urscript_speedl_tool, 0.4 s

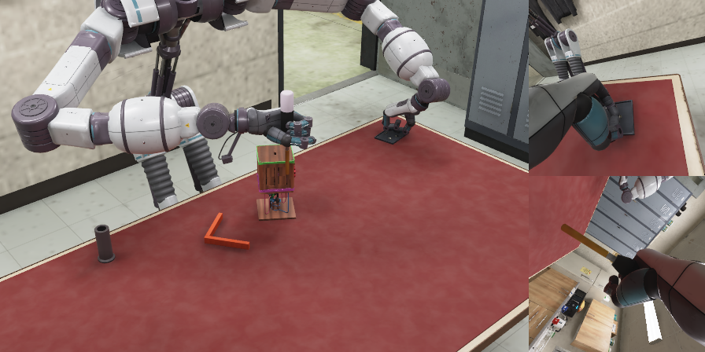R 106 792 1519, 81 2 -59, 59 1 81, 0, tips 47 75 129, 29 48 84, 8 47 83. L 459 1173 2256, 3 98 18, 94 3 -35, 0, tips 24 -49 133, 28 -65 135, 9 -54 86. Base. Camera 1180, -1 51 86, 100 2 0

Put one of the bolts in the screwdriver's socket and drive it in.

speedl(in_tool([0.000, 0.000, 0.000, 0.00, 0.00, 0.00]), a=5) # right
rq_move(255) # right
set_thumb([0.000, 0.000, 0.000]) # right
set_index([0.000, 0.000, 0.000]) # right
set_middle([0.000, 0.000, 0.000]) # right
speedl(in_tool([-0.015, -0.002, -0.043, 0.00, 0.00, 0.00]), a=5) # left
rq_move(255) # left
set_thumb([0.000, 0.000, 0.000]) # left
set_index([0.000, 0.000, 0.000]) # left
set_middle([0.000, 0.000, 0.000]) # left
set_base([0.000, 0.000, 0.000])
